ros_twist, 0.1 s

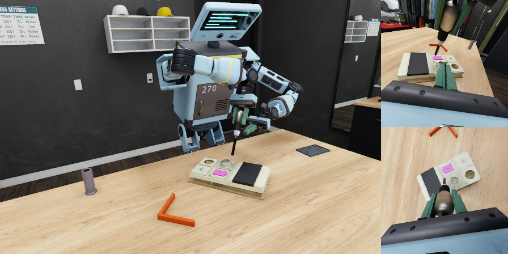R 455 -119 999, 26 -42 -87, -92 -38 -9, 34. L 417 -41 926, 25 -95 -21, -97 -25 -1, 2. Base. Camera 1203 -731 1294, -85 42 -31, 46 89 -5

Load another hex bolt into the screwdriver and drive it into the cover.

right_twist: {linear: {x: -0.054, y: 0.064, z: 0.135}, angular: {x: 0.38, y: 0.33, z: 0.33}}
right_gripper: {position: 0.000}
left_twist: {linear: {x: 0.000, y: 0.000, z: 0.000}, angular: {x: 0.00, y: 0.00, z: 0.00}}
left_gripper: {position: 0.000}
cmd_vel: {linear: {x: 0.000, y: 0.000}, angular: {z: 0.00}}
